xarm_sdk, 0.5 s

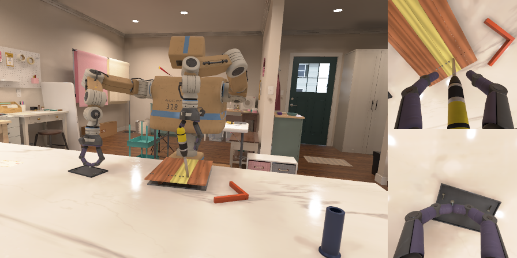R 465 -310 33, 11 1 -99, 7 -100 0, 0, tips 0 -7 129, 0 7 130. L 455 129 172, -1 0 -100, 43 90 -1, 55, tips 0 36 146, 0 -35 147. Base. Camera 1320 360 378, -96 -24 -16, -24 97 4
right.set_servo_cartesian([465.2, -309.7, 33.0, -179.9, -6.2, 3.9])
right.set_gripper_position(0)
right.move_thumb(0.0, -7.1, 129.4)
right.move_index(0.0, 6.6, 130.1)
left.set_servo_cartesian([455.0, 129.2, 171.6, -179.6, -0.3, 154.7])
left.set_gripper_position(371)
left.move_thumb(0.0, 36.2, 146.2)
left.move_index(0.0, -35.4, 146.9)
base.move(0.0, 0.0, 0.0)

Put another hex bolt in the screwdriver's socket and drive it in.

right.set_servo_cartesian([465.0, -309.9, 55.2, -180.0, -6.0, 3.9])
right.move_thumb(0.0, -4.1, 128.4)
right.move_index(0.0, 1.6, 127.2)
left.set_servo_cartesian([452.0, 130.9, 179.0, -179.6, -0.3, 154.7])
left.set_gripper_position(427)
left.move_thumb(0.0, 40.3, 145.9)
left.move_index(0.0, -40.0, 146.7)
